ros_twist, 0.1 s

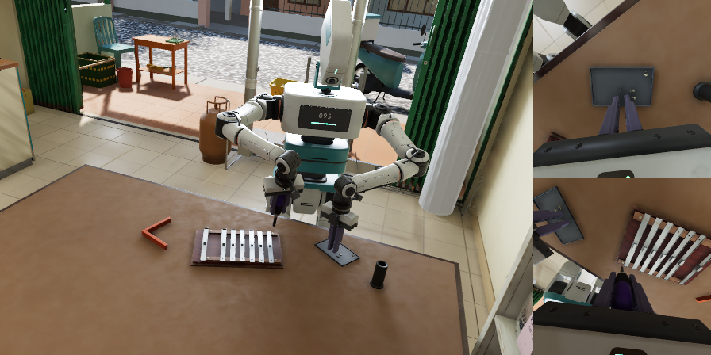R 448 -162 924, -39 -3 -92, 23 -97 -6, 31. L 466 58 791, 0 1 -100, 69 72 0, 12. Base. Camera 1704 -251 1703, -89 3 -46, -2 100 9

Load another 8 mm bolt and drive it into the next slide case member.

right_twist: {linear: {x: 0.000, y: 0.000, z: 0.000}, angular: {x: 0.00, y: 0.00, z: 0.00}}
right_gripper: {position: 0.021}
left_twist: {linear: {x: 0.000, y: 0.000, z: 0.000}, angular: {x: 0.00, y: 0.00, z: 0.00}}
left_gripper: {position: 0.009}
cmd_vel: {linear: {x: 0.000, y: 0.000}, angular: {z: 0.00}}
